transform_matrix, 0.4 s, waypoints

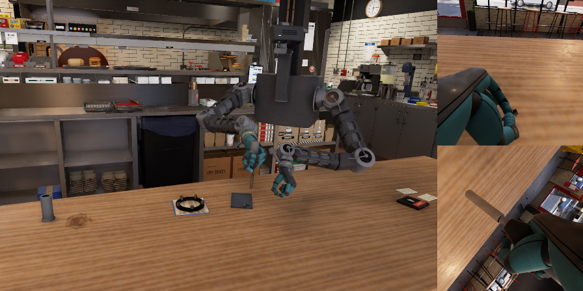R 712 74 253, 96 -3 -26, -7 92 -38, 0, tips 37 65 102, 20 36 71, 5 37 70, -9 33 65. L 504 132 69, 50 -32 -80, -51 -86 3, 0, tips 19 -41 105, 19 -55 107, 6 -45 63, -11 -43 56. Base. Camera 1716 474 623, -86 -44 -27, -47 88 3
right matrix: -0.253 -0.074 0.965 0.712 -0.387 0.921 -0.030 0.074 -0.887 -0.381 -0.262 0.253; gripper: 0.000; thumb: 0.037 0.065 0.102; index: 0.020 0.036 0.071; middle: 0.005 0.037 0.070; ring: -0.009 0.033 0.065
left matrix: 0.698 -0.510 0.502 0.504 -0.396 -0.860 -0.322 0.132 0.596 0.026 -0.803 0.069; gripper: 0.000; thumb: 0.019 -0.041 0.105; index: 0.019 -0.055 0.107; middle: 0.006 -0.045 0.063; ring: -0.011 -0.043 0.056
base: 0.000 0.000 0.000

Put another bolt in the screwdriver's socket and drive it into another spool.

right matrix: -0.260 -0.078 0.962 0.700 -0.388 0.921 -0.030 0.010 -0.884 -0.381 -0.270 0.257; thumb: 0.034 0.074 0.097; index: 0.022 0.045 0.055; middle: 0.007 0.043 0.050; ring: -0.008 0.042 0.045
left matrix: 0.493 -0.653 0.575 0.574 -0.329 -0.752 -0.571 0.143 0.805 0.092 -0.585 0.098; thumb: 0.021 -0.056 0.096; index: 0.023 -0.039 0.095; middle: 0.006 -0.044 0.063; ring: -0.011 -0.042 0.056
